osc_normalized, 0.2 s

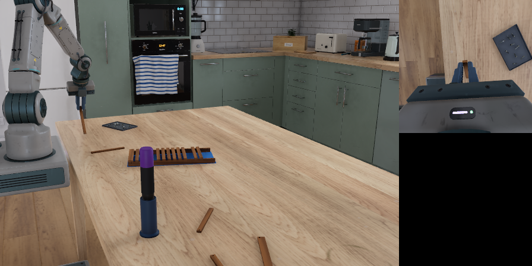R 291 425 124, -2 36 -93, 100 5 0, 11. Base. Camera 53 -1487 513, 38 89 -27, 92 -39 0

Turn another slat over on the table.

[-0.017, -0.002, 0.041, 0.220, 0.014, 0.081, 0.82, 0.000, 0.000, 0.000]
